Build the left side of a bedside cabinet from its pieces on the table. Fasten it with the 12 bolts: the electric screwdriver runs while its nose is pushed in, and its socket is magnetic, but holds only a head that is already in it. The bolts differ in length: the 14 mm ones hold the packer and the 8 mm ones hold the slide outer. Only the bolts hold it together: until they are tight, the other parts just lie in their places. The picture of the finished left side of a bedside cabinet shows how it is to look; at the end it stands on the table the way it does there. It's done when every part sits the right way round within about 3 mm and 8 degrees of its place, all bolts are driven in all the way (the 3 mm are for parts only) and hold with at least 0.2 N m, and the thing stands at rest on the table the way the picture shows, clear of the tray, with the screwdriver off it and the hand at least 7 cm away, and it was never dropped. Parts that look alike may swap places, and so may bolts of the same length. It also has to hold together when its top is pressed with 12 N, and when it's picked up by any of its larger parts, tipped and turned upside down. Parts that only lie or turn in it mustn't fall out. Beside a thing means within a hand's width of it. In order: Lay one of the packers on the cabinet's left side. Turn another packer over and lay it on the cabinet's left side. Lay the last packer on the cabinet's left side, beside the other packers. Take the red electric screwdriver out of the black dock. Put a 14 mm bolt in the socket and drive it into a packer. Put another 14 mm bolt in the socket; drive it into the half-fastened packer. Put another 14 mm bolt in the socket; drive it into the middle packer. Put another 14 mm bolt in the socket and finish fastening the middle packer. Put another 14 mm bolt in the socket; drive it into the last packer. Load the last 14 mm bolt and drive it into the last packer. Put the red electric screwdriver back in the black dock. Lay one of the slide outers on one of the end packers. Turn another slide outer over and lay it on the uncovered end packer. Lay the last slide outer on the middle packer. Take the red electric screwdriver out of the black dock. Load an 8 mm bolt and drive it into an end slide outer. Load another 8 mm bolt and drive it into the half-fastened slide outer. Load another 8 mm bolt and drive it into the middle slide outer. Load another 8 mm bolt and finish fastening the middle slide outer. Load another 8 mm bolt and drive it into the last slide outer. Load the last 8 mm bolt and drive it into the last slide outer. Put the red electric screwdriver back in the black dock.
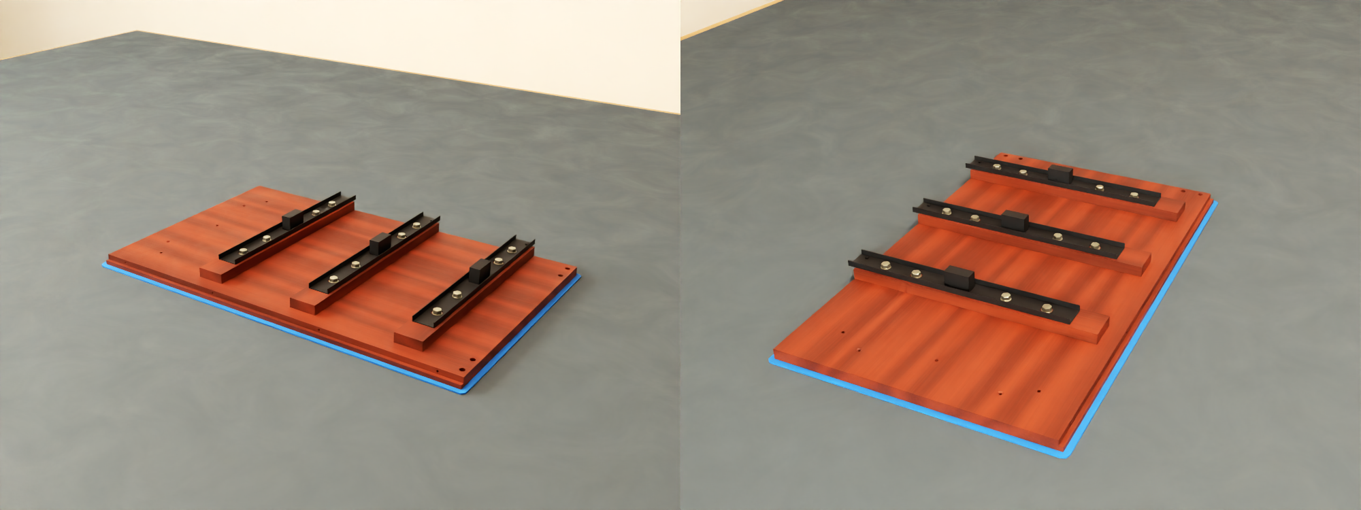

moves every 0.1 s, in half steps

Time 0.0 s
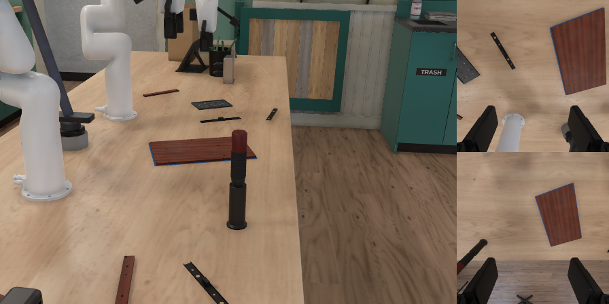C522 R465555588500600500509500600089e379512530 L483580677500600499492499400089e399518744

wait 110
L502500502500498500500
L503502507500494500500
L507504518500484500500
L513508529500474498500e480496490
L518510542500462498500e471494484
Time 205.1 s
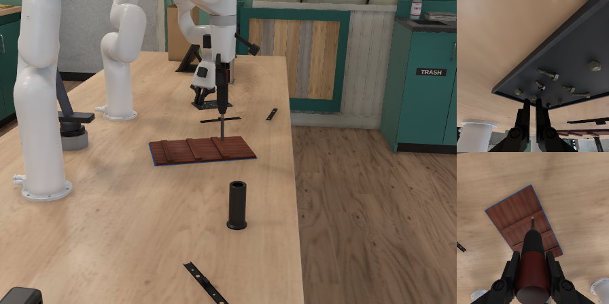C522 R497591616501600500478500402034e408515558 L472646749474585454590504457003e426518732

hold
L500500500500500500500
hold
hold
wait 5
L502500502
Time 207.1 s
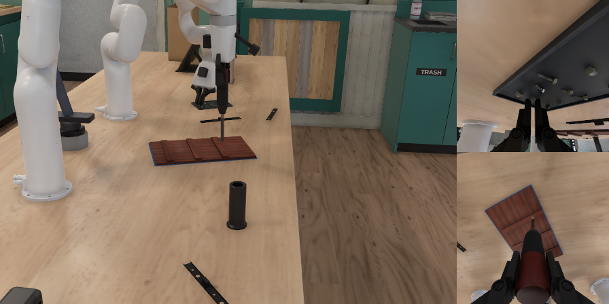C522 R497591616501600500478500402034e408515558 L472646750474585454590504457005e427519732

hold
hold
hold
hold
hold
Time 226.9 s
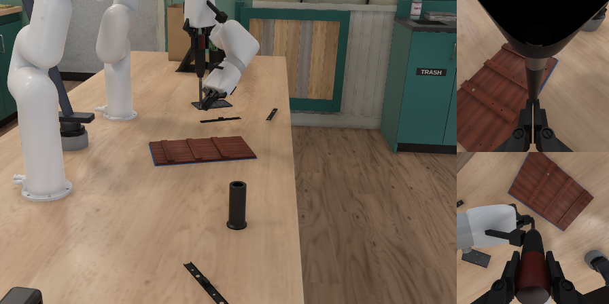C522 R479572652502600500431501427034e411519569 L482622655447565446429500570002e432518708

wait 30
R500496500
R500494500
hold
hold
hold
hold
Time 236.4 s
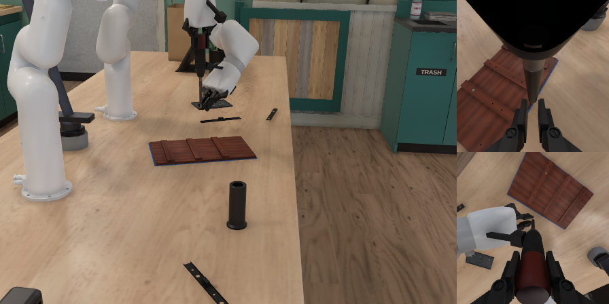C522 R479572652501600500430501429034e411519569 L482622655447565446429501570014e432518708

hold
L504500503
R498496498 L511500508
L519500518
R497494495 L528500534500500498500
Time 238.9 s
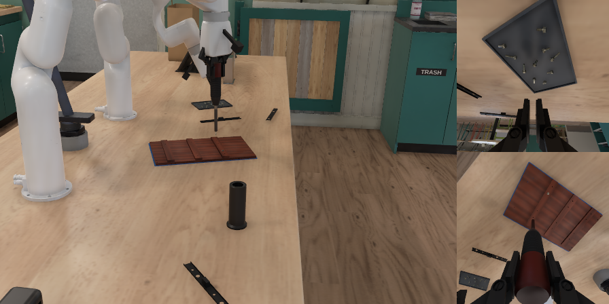C522 R492591640501600500430501429034e414519566 L489632754544590493508503600008e402510716

L501500504502500498500
hold
hold
hold
hold
hold
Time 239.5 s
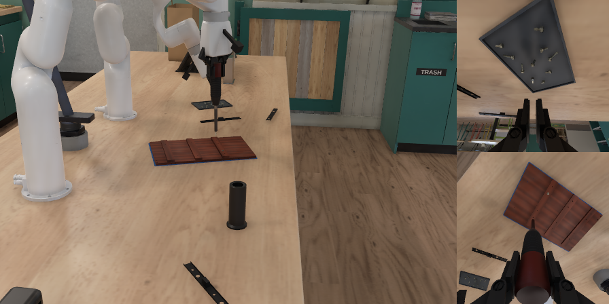C522 R492591640501600500430501429034e414519566 L489632754544589494508503600008e402510716

hold
hold
hold
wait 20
R500500500
R500504500
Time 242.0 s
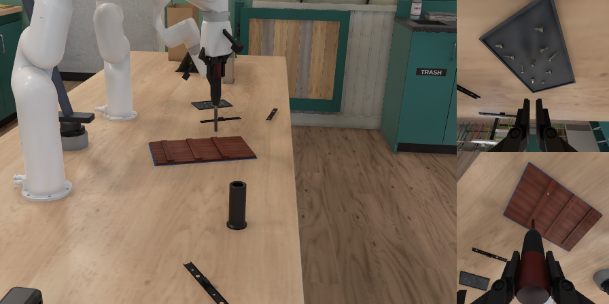C522 R492592640501600500430501429034e414519566 L489632754544589494508503600008e402510716

R500508498
R502510498
R502510498
R500510498
R500510500
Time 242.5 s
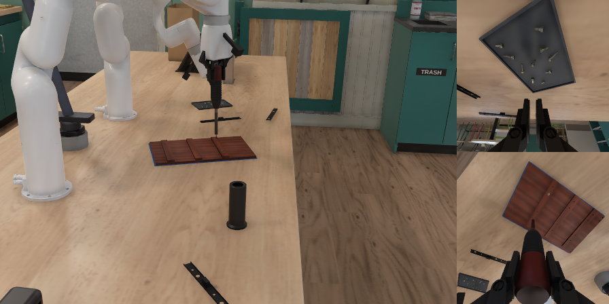C522 R492594639501600500430501429034e414519566 L489632754544589494508503600008e402510716

R502510500
R500508500
R500508500
R502508500
R502508500
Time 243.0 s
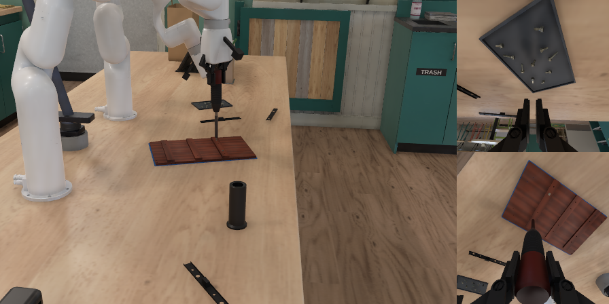C522 R492597639501600500430501429034e415519566 L489632754544589494508503600008e402510716

R500506500
R500502500
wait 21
R500504500
R500506500
R500508500
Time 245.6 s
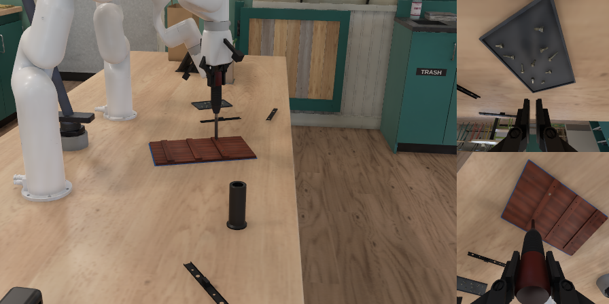C522 R492598639501600500430501429034e415519567 L489632754544589494508503600008e402510716

R500510500
hold
R500510498
hold
R498510498
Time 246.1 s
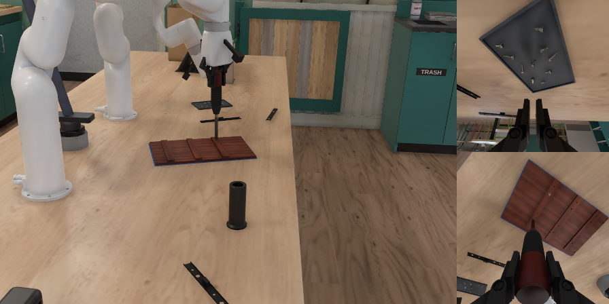C522 R492599639501600500430501429034e415519567 L489632754544589494508503600008e402510716

R500510500
hold
R500510500
R498510498
hold
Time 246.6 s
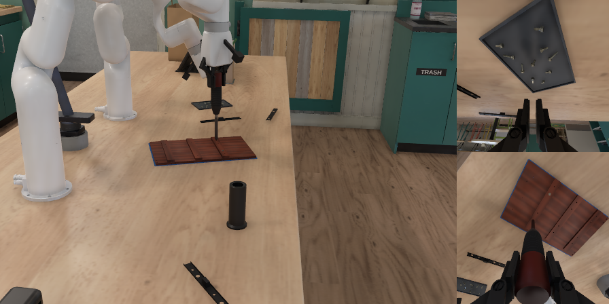C522 R492599639501600500430501429034e415520567 L489632754544589494508503600008e402510716

hold
R500510500
hold
R500512500
hold
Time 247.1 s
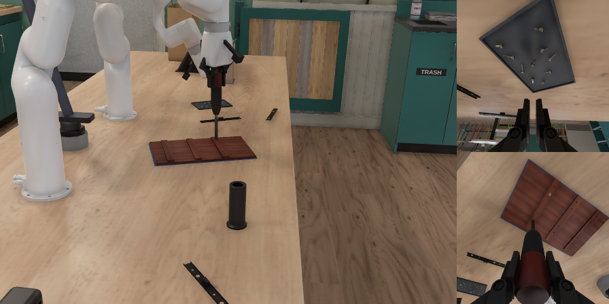C522 R492599639501600500430501429034e415520567 L489632754544589494508503600008e402510716

hold
hold
hold
hold
hold
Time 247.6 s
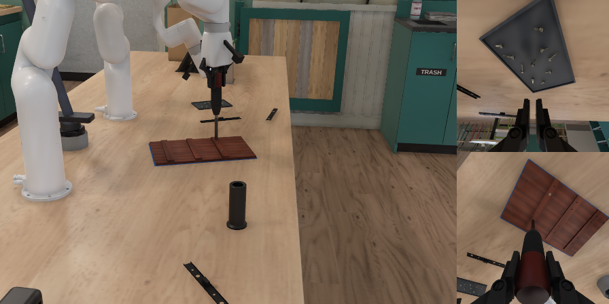C522 R492599639501600500430501429034e415520567 L489632754544589494508503600008e402510716

hold
hold
R498512498
hold
hold
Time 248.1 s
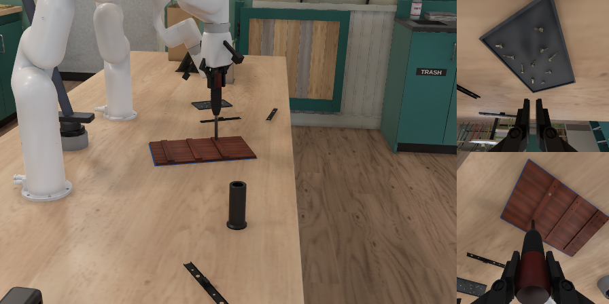C522 R492600639501600500430501429034e415519567 L489632754544589494508503600008e402510716

R500510500
hold
hold
hold
hold
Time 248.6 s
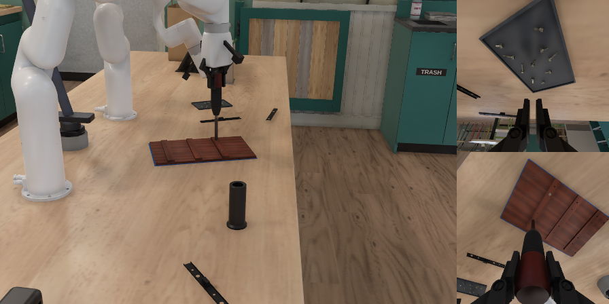C522 R492600639501600500430501429034e415520567 L489632754544589494508503600008e402510716

hold
hold
hold
R500512498
hold
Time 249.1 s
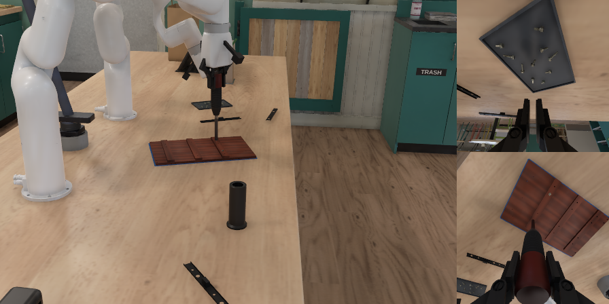C522 R492600639501600500430501429034e415520567 L489632754544589494508503600008e402510716

hold
hold
hold
hold
hold
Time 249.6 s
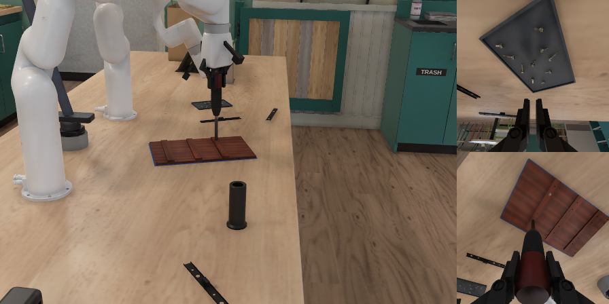C522 R492600639501600500430501429034e415520567 L489632754544589494508503600008e402510716

hold
hold
R498510500
hold
hold
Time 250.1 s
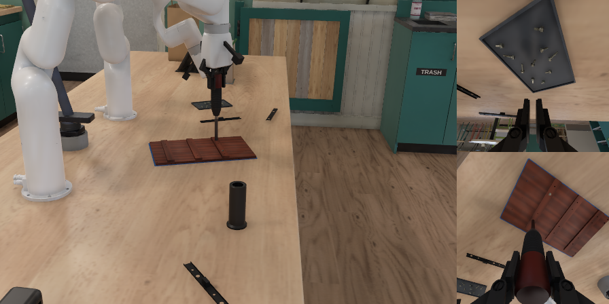C522 R492600639501600500430501429034e415520567 L489632754544589494508503600008e402510716

hold
R500510498
hold
hold
hold
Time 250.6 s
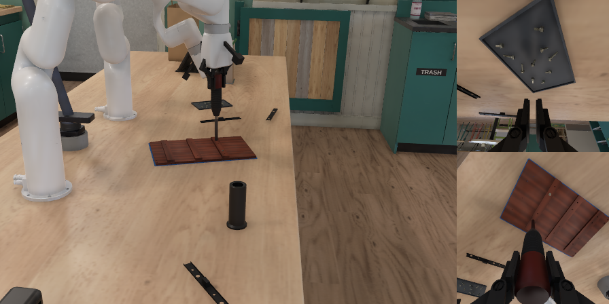C522 R492600639501600500430501429034e415520567 L489632754544589494508503600008e402510716

hold
R498510500
hold
Re492498509
hold
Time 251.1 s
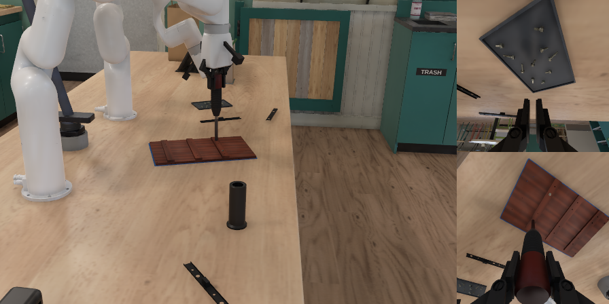C522 R492600639501600500430501429034e415520567 L489632754544589494508503600008e402510716

hold
hold
R500498498
R500462498
R500436498
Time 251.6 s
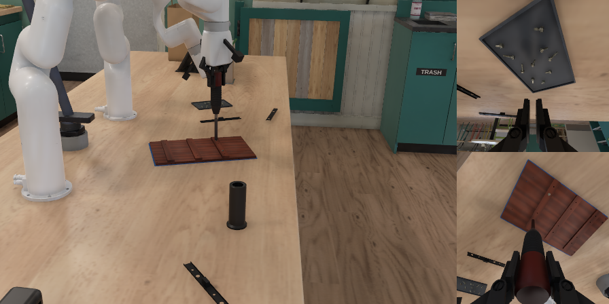C522 R492597639501600500430501429034e414519567 L489632754544589494508503600008e402510716

R502442500
R502472502
hold
hold
hold
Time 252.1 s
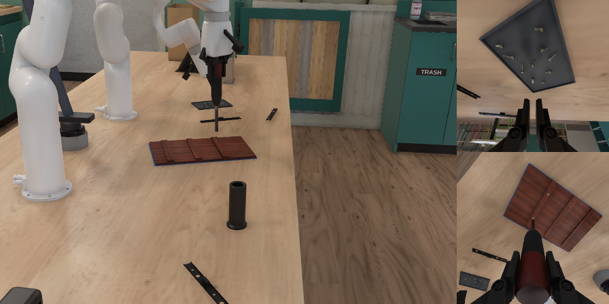C522 R492591639501600500430501429034e413519567 L489632754544589494508503600008e402510716

hold
hold
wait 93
L504504499
L511510498
L517522497
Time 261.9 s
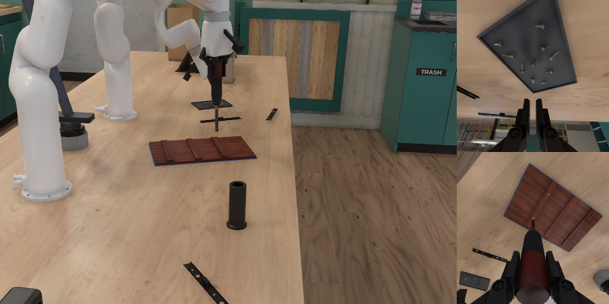C522 R492591639501600500430501429034e413519567 L491634753544589494508503600008e404510716

L521530498
L525540495
L525540495
L519538496
L514530501
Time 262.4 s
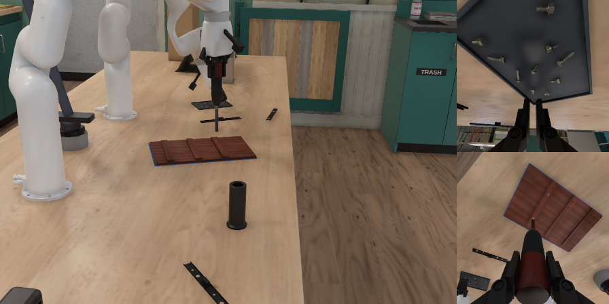C522 R492591639501600500430501429034e413519567 L496643753544589494508503600008e420513717

L508522500
L504518499
L502510500
hold
L498502500
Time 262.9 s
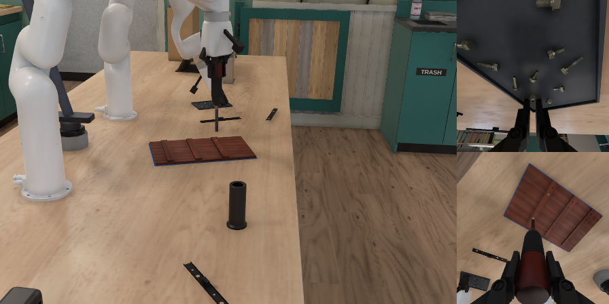C522 R492591639501600500430501429034e413519567 L497646753544590494508503600008e425515717

L500502500500502500500
hold
hold
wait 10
L500500500
L500498500500500500503
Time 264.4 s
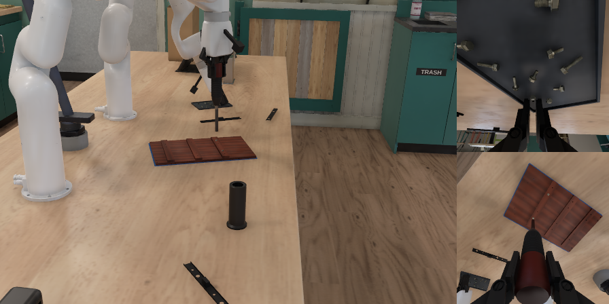C522 R492591639501600500430501429034e413519567 L497646753544590494509503600008e425515717

L500498500500500500503
L500498500500500500503
L500500500500500500503
L500500500500500500496
hold
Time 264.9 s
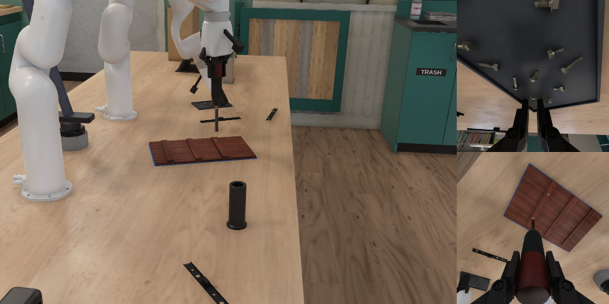C522 R492591639501600500430501429034e413519567 L497646753544590494509503600011e424515717

hold
L500500500500500500504
hold
hold
hold
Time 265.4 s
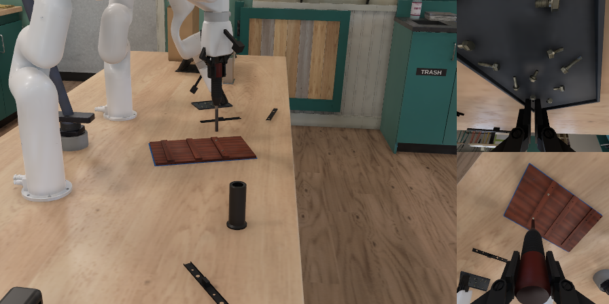C522 R492591639501600500430501429034e413519567 L497646753544590494509503600005e424515717

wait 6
L500498502
L498498502
L496500501
L494502499
L496500499
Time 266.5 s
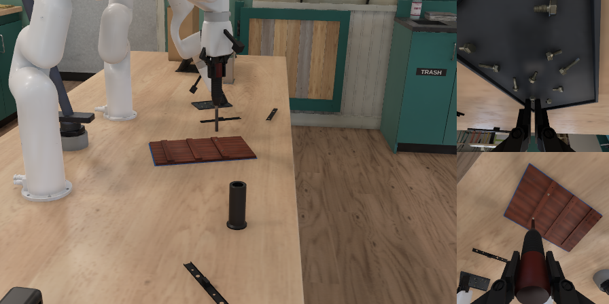C522 R492591639501600500430501429034e413519567 L496646753544590494509503600005e424515717

L496500501
L498502502
hold
hold
L500502500500500500495
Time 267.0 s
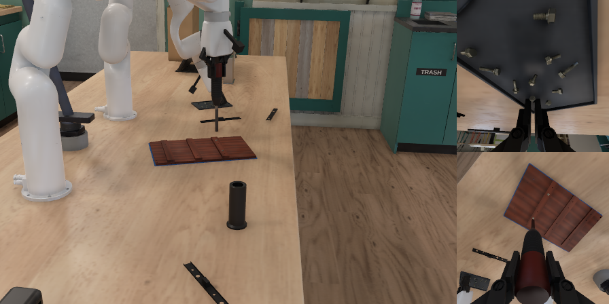C522 R492591639501600500430501429034e413519567 L496646753544590494509503600005e424515717

hold
hold
hold
hold
hold
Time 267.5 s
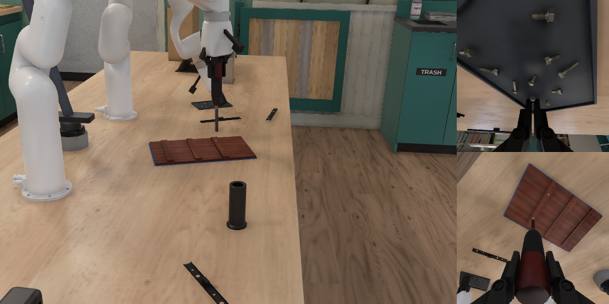C522 R492591639501600500430501429034e413519567 L496646753544590494509503600002e424515717

hold
hold
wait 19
L500498498
L500492498
L501482496500498500500
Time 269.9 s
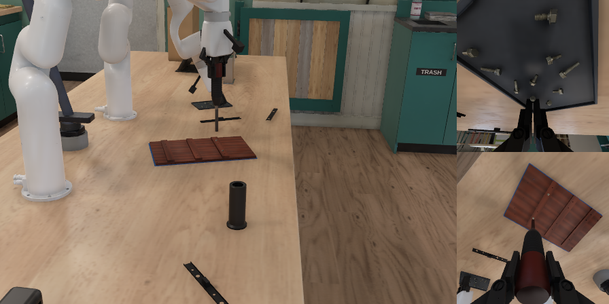C522 R492591639501600500430501429034e413519567 L496646753544590494509503600002e423514717

L500470490497498504500
L499464475492496509500
L499466453485492515500
L498472430477486524500
L495478411471482533500
